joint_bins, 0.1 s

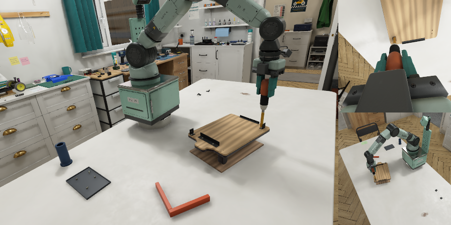R joints -9 43 -5 83 5 54 110, 556 30 241, 0 1 -100, -95 30 0, 34. Camera 717 -763 517, -57 71 -41, 80 59 -8

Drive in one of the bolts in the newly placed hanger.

128 128 128 127 128 129 127 66
